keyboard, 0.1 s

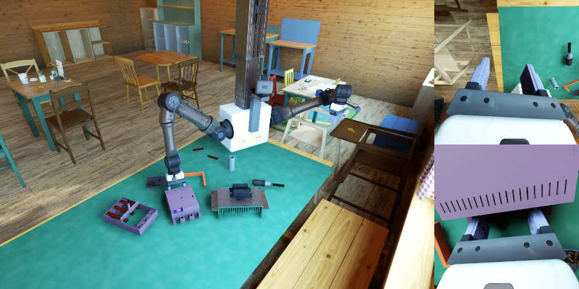R -222 997 1113, 14 92 -37, -94 0 -35, 71. L 702 673 1381, 0 100 0, -79 0 -62, 60. Base. Camera 1024, 0 53 85, 100 0 0

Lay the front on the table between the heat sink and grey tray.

R> r4 z14
